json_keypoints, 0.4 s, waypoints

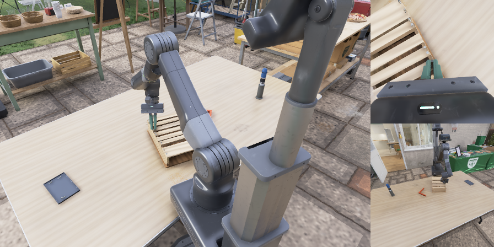R 558 43 857, -43 19 -88, 45 89 -3, 6. Base. Camera -409 348 1645, 71 -36 -61, -45 -89 0
{"arm": {"points": [609.6, 19.7, 962.6, 551.9, 31.4, 857.2, 563.7, 54.5, 856.5]}, "base": [0.0, 0.0, 0.000]}

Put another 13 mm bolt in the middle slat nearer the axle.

{"arm": {"points": [609.1, 19.9, 961.9, 548.1, 25.2, 856.6, 566.7, 61.7, 855.7]}, "base": [0.1, 0.1, 0.000]}
